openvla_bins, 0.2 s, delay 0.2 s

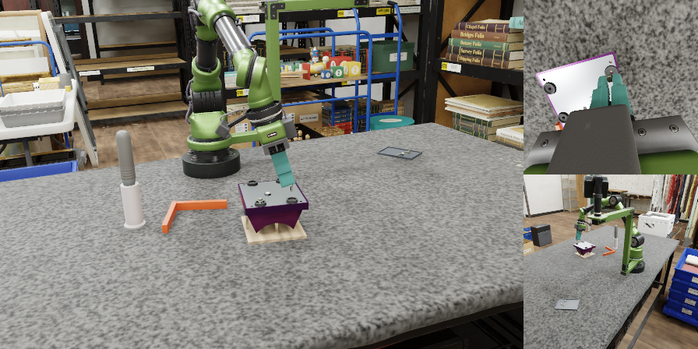R 49 7 961, 31 89 34, 7 33 -94, 8. Camera 467, -4 -94 -34

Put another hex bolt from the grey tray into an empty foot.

128 133 130 129 128 128 0
